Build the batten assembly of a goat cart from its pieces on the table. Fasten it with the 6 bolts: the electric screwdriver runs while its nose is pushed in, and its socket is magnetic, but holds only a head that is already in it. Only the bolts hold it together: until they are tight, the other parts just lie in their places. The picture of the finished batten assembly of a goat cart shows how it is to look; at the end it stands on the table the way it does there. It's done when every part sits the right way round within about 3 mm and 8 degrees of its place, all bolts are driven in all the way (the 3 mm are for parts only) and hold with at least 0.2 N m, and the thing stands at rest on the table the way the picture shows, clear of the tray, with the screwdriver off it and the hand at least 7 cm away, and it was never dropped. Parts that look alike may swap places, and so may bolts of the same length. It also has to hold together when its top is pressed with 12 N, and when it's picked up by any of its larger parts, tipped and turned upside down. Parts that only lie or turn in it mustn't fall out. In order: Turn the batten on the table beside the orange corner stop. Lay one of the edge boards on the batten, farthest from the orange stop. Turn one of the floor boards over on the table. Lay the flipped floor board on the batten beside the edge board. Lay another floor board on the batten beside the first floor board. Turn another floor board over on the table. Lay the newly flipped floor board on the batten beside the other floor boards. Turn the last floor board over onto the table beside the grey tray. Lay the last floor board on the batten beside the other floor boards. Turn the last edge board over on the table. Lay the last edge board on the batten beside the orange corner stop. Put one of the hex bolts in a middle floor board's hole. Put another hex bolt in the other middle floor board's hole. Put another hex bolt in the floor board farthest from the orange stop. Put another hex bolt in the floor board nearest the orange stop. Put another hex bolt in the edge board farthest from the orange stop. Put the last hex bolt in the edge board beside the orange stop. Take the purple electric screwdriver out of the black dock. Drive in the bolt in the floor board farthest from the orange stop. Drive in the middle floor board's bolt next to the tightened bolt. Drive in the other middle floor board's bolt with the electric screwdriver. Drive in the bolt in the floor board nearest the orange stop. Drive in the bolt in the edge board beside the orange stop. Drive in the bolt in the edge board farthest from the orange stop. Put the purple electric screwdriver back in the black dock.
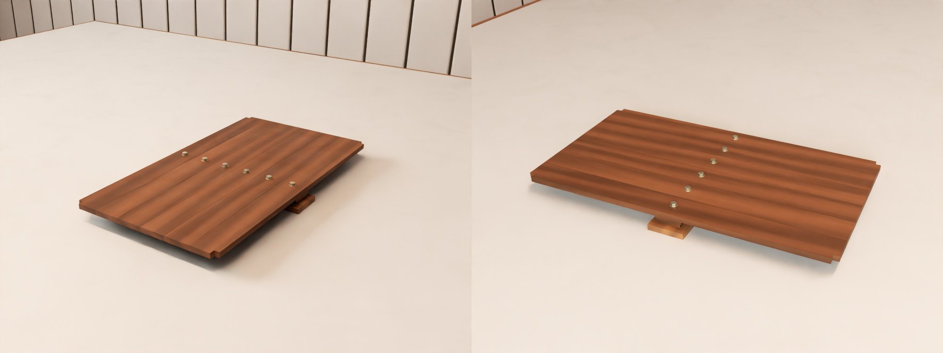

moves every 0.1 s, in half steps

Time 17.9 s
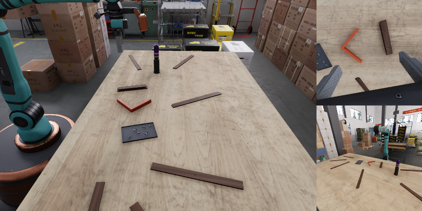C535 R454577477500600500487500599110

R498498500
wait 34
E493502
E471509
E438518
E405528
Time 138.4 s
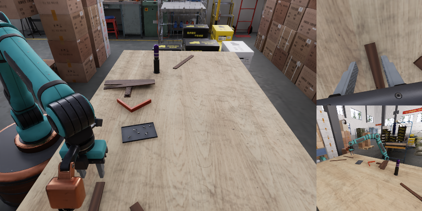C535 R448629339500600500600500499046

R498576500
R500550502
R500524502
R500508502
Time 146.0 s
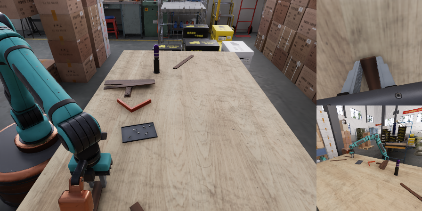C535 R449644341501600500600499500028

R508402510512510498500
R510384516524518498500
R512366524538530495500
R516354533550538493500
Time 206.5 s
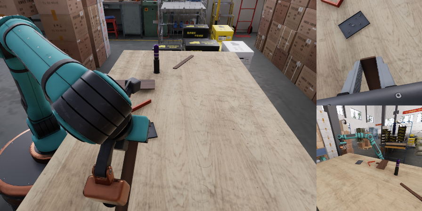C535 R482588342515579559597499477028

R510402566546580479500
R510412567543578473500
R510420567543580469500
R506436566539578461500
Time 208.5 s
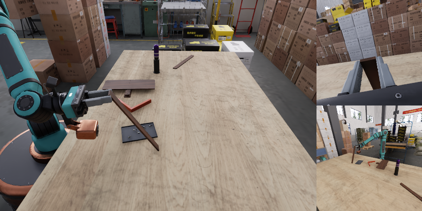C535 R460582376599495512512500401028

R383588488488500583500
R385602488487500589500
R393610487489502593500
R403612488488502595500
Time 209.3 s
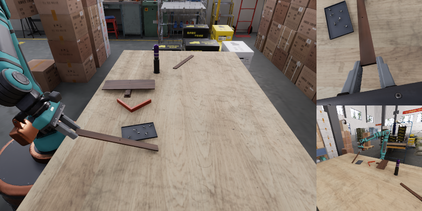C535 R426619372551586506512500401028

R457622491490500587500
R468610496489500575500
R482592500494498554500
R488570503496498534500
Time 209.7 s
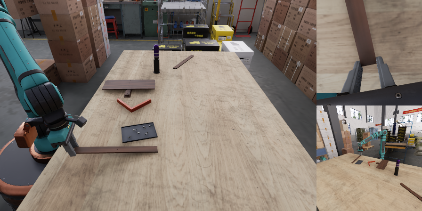C535 R420639371507600501511500401028

R496548502
R500530502499500506500
R500514502
hold
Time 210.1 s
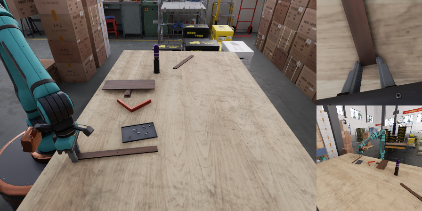C535 R420646371501600500512500401028

R498500502500500500500
hold
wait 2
R500500502500500500516
hold
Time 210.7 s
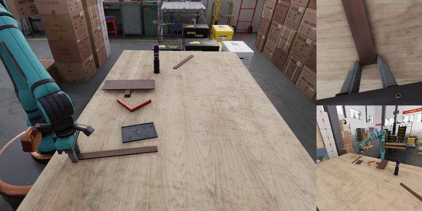C535 R420646371500600500512500401043

hold
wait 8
R500498502
R506490503
R520482504
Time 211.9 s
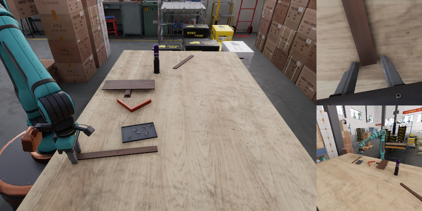C535 R420646371500600500512500401044

R543478507
R569482510
R595492513
R609498515
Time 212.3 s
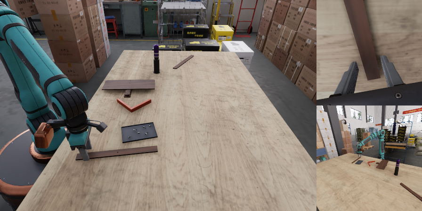C535 R431643372500600500512500401044

R613498515
R607494515
R599492514
R583494514
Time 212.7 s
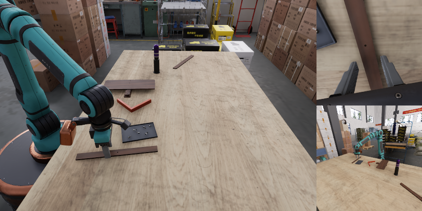C535 R452643375500600500512500401044

R559496511
R535496508
hold
hold
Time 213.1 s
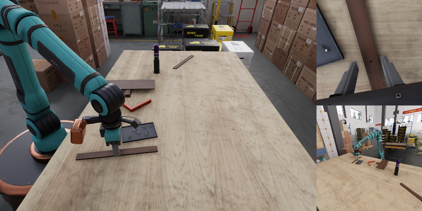C535 R459643376500600500512500401044

hold
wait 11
R498498502500500500503
R498500500
R496504498500500500497
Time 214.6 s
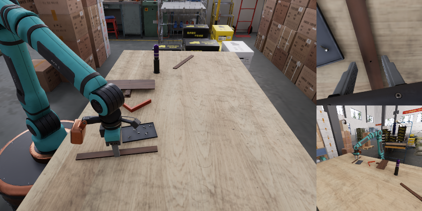C535 R459643376500600500512500401047

R498508498
R498510500
R498510502
R498510502
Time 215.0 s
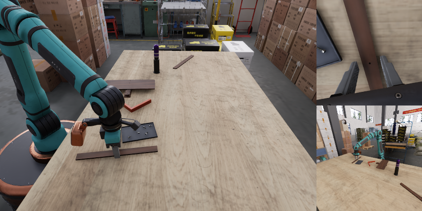C535 R458645376500600500512500401042

R498510502
R498510502
R498508502
R498498502
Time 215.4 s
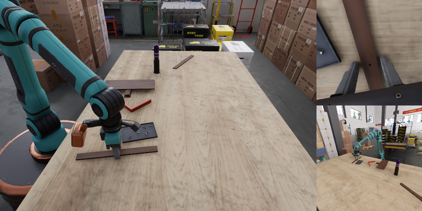C535 R458646376500600500512500401042

hold
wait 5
R498496502500500500497
R498494502
R498492502500500500497
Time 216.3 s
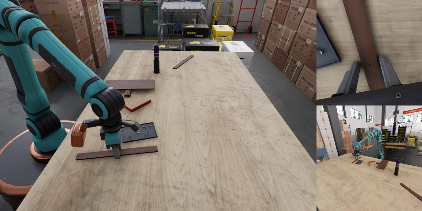C535 R458646376500600500512500401039

hold
R498496500500500500497
hold
R498498500500500498497
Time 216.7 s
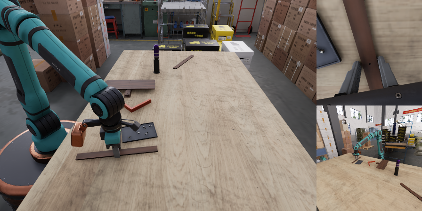C535 R458645376500600500512500401033

R498496502
R498496502500500500497
hold
R500498502500500500497
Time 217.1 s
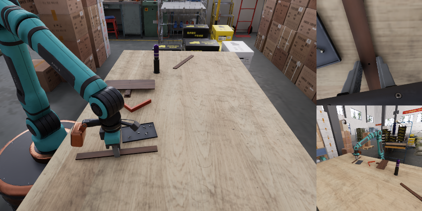C535 R458645376500600500512500401028

hold
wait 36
R498490502
R496480500
R496458503500494500500
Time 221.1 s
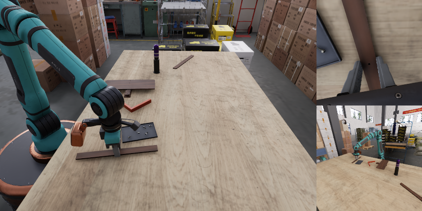C535 R458644376500600500512500401028

R497434510500486500500
R498420534498466500500
R496418564498446500500
R496434591500428500500
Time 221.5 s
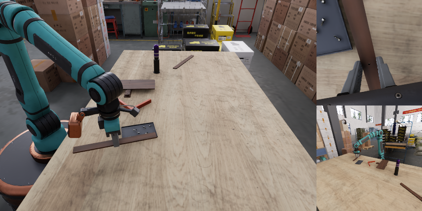C535 R458633380500600500529500404028

R496450605500420500500
R495472607500416500500
R492486604501416498500
R492494598503414500500
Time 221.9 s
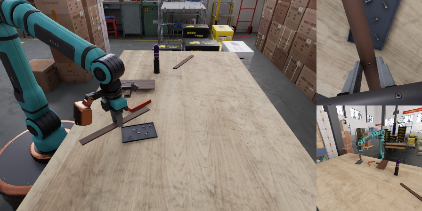C535 R458626396500600499567499425028

R493494593503416500500
R495494589500416500500
R493496586500416500500
R493500585502416499500
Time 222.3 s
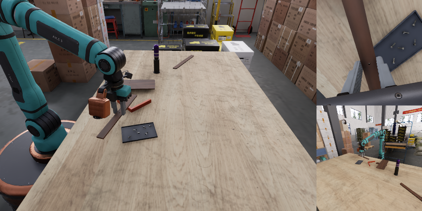C535 R457626415500600499597500475028

R493504586502416499500
R495506589502416498500
R495504590500416498500
R496500590502416498500
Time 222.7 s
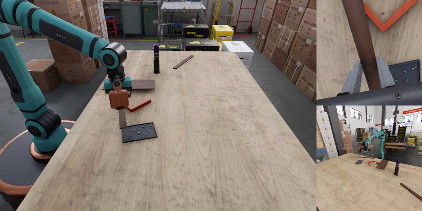C535 R456627430500600499596500527028

R498498591502416501500
R499496591502416501500
R499498592500416500500
R498498594501416498500
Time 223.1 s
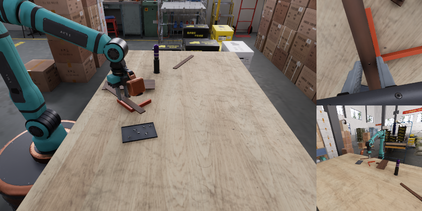C535 R456627444500600499575500566028

R498500598501416499500
R496506604503416500500
R492516611503418501500
R491530605503430501500
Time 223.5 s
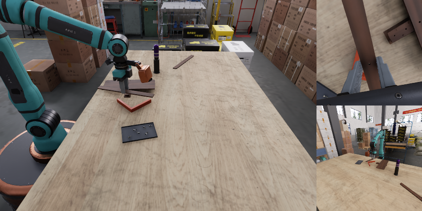C535 R455628464500600499526501597028

R492544587502446499500
R496548557502468500500
R498544528
R498528510502496500500
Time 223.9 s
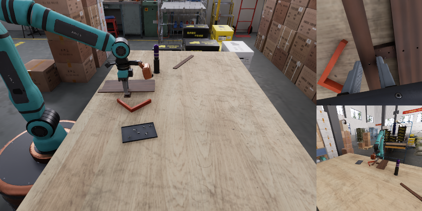C535 R454636476500600500500500600028

hold
R498500500
hold
hold
hold
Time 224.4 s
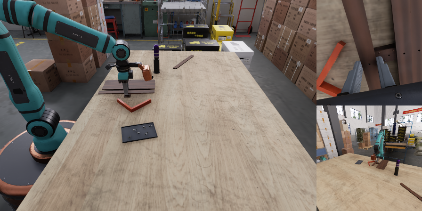C535 R454638476500600500500500600028

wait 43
R498500506
R498500514
R498502528
R498504538
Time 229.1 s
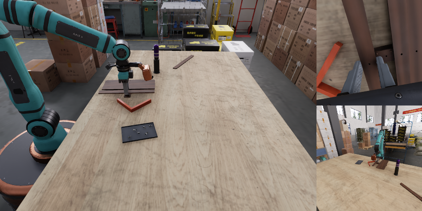C535 R454638478500600500500500600028

R498506540
R498506534
R498504524
R500502516
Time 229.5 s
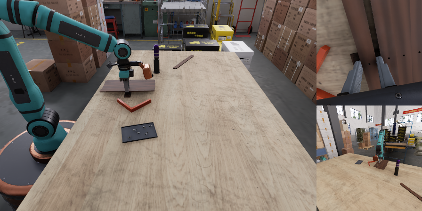C535 R454640485500600500500500600028

R500502512
R500502508
R498502506
hold
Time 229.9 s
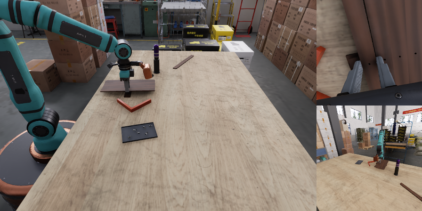C535 R454640487500600500500500600028

R498500502
hold
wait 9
R500498500500500498507
hold
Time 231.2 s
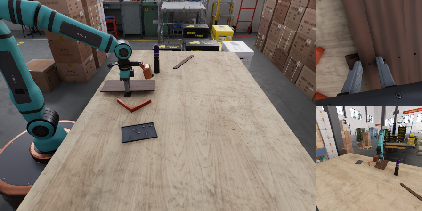C535 R454641487500600500500500600034

hold
R498498500
hold
hold
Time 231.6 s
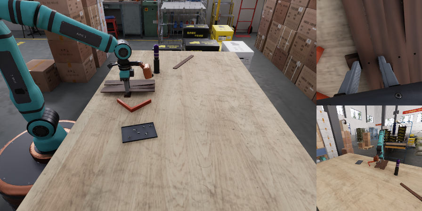C535 R454641487501600500500500600035

hold
hold
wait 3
R498496500
R498492500500500500497
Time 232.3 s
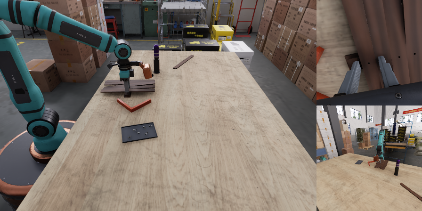C535 R454641487501600500500500600035

R498490500
R498492500500500500497
hold
R498498500500500500497
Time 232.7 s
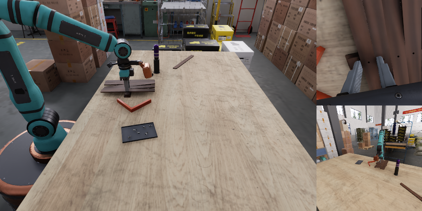C535 R454640487501600500500500600026

hold
R498498500500500500497
hold
R498498500500500500497
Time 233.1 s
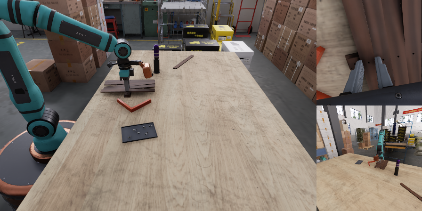C535 R454640487501600500500500600020

hold
hold
R500500500
R500502500
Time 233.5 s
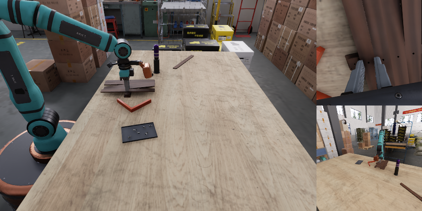C535 R454640487501600500500500600020

R500504498
R498504498500500500503
R498504498
hold
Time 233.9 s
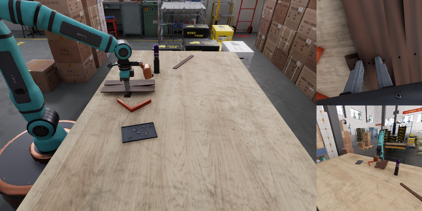C535 R454641487501600500500500600023

R498500500500500500497
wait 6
R498498500500500500503
R498498500500500500503
R498498500500500500503
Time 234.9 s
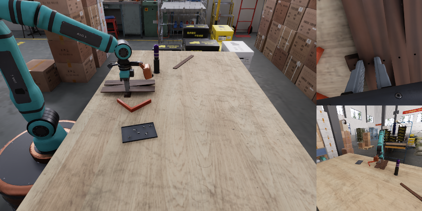C535 R454641487500600500500500600020

R498498498500500500503
R500498498500500500497
hold
R500498500
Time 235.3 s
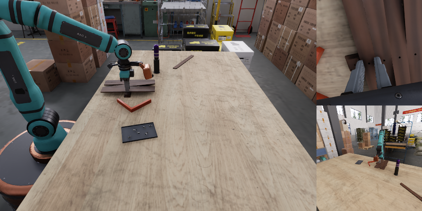C535 R454641487500600500500500600020

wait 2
R498498500
R498498500500500498503
R498498500500500498503
R498498500502500500497
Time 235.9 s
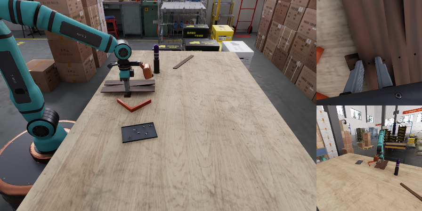C535 R454641487501600500500500600023

hold
hold
hold
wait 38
R498492500
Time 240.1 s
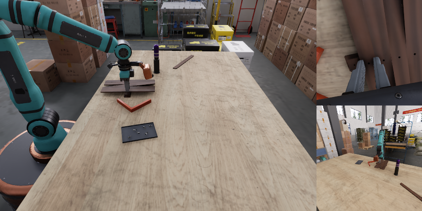C535 R454641487500600501500499600018

R496484500
R504464502
R516442506500496498500
R546432516500490500500
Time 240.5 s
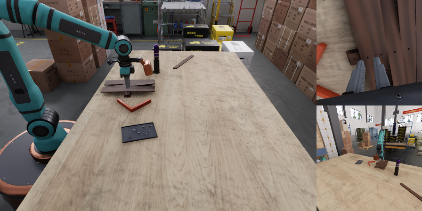C535 R456634488501600501499499600018

R578440531500484500528
R605460539500480500500
R618480544500476500500
R621494542500474500500
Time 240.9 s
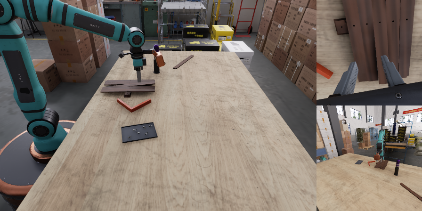C535 R474628494501600501486499599046

R624504541500470500500
R623510542500470500500
R621512548500468498500
R613512559501466498500
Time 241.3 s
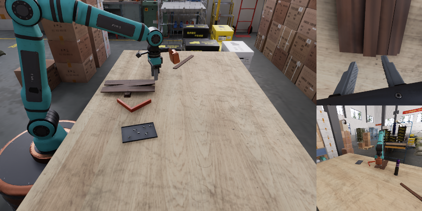C535 R496630502500600500468500595046

R606506569501466498500
R595502582501466498500
R585496596501466498500
R570494606501464498500
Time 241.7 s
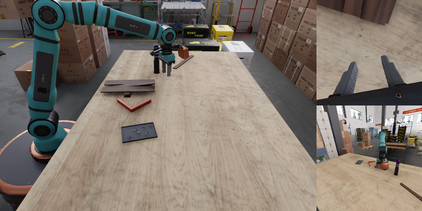C535 R512630517500600500448500586046

R558492613500464500500
R545492619500466500500
R537488623502468501500
R530488625503470500500
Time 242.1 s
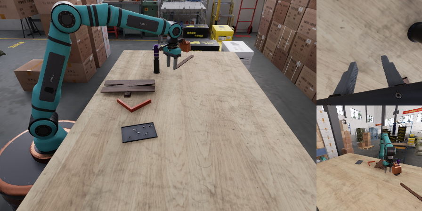C535 R521629538500600500432500573046

R527488623503472500500
R525498623501474499500
R525510621501476499500
R522532605502480499500
